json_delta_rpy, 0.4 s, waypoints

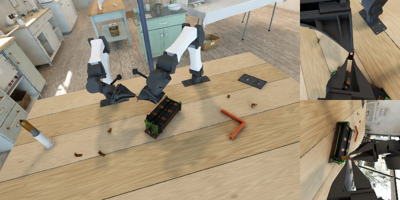R 240 -162 169, 41 81 -42, -2 47 88, 8. L 261 -132 161, -10 -58 -81, -74 59 -33, 13. Camera 820 -148 682, -70 9 -70, 23 97 -11

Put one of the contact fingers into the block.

{"right": {"position": {"x": 41.4, "y": -77.4, "z": -36.9}, "rotation": {"roll": -24.4, "pitch": 11.8, "yaw": -7.5}, "grip": 0.31}, "left": {"position": {"x": 43.0, "y": 65.6, "z": -32.6}, "rotation": {"roll": 21.2, "pitch": -0.6, "yaw": -6.0}, "grip": 0.16}}
